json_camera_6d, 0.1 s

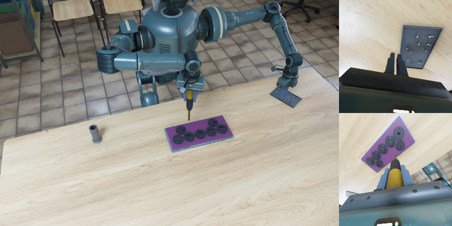R 89 -63 1101, 3 62 78, -98 -14 15, 30. L 613 -97 1362, 2 76 65, 82 -38 42, 7. Base. Camera 1031, 1 -64 -77
{"right": {"position": [0.089, -0.063, 1.101], "rotation": [-0.197, 0.769, -0.608, -0.980, -0.136, 0.145], "gripper": 0.030}, "left": {"position": [0.613, -0.097, 1.362], "rotation": [-0.565, -0.526, 0.636, 0.825, -0.382, 0.417], "gripper": 0.007}, "base": [0.000, 0.000, 0.000]}

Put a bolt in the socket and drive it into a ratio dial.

{"right": {"position": [0.073, -0.054, 1.111], "rotation": [-0.128, 0.765, -0.631, -0.992, -0.098, 0.083], "gripper": 0.000}, "left": {"position": [0.641, -0.100, 1.381], "rotation": [-0.452, -0.565, 0.690, 0.890, -0.341, 0.303], "gripper": 0.009}, "base": [0.000, 0.000, 0.000]}
